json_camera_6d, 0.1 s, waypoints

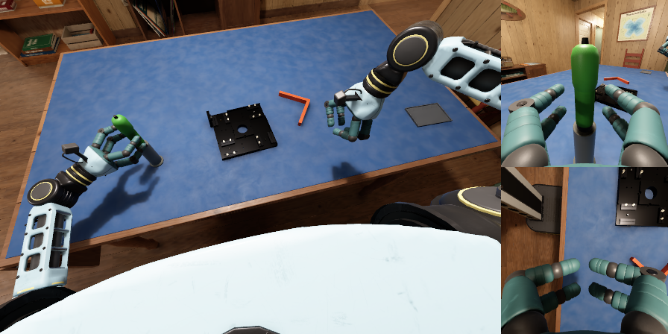R 225 -95 512, -25 50 83, -33 -85 42, 9, tips 19 -13 109, 19 13 109, -19 13 109, -19 -13 109. L -338 -85 546, 62 -70 35, 78 56 -27, 56, tips 19 36 131, 19 -36 131, -19 -36 131, -19 36 131. Base. Camera 1369, 0 -44 -90
{"right": {"position": [0.225, -0.095, 0.512], "rotation": [-0.913, 0.168, -0.372, -0.325, -0.850, 0.415], "gripper": 0.009, "thumb": [0.019, -0.013, 0.109], "index": [0.019, 0.013, 0.109], "middle": [-0.019, 0.013, 0.109], "ring": [-0.019, -0.013, 0.109]}, "left": {"position": [-0.338, -0.085, 0.546], "rotation": [0.008, -0.443, -0.897, 0.785, 0.559, -0.269], "gripper": 0.056, "thumb": [0.019, 0.036, 0.131], "index": [0.019, -0.036, 0.131], "middle": [-0.019, -0.036, 0.131], "ring": [-0.019, 0.036, 0.131]}, "base": [0.000, 0.000, 0.000]}

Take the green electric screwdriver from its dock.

{"right": {"position": [0.225, -0.095, 0.511], "rotation": [-0.913, 0.168, -0.372, -0.325, -0.850, 0.415], "gripper": 0.009, "thumb": [0.019, -0.012, 0.109], "index": [0.019, 0.012, 0.109], "middle": [-0.019, 0.013, 0.109], "ring": [-0.019, -0.013, 0.109]}, "left": {"position": [-0.337, -0.085, 0.546], "rotation": [0.004, -0.446, -0.895, 0.788, 0.552, -0.272], "gripper": 0.050, "thumb": [0.019, 0.031, 0.131], "index": [0.019, -0.031, 0.131], "middle": [-0.019, -0.031, 0.131], "ring": [-0.019, 0.031, 0.131]}, "base": [0.000, 0.000, 0.000]}
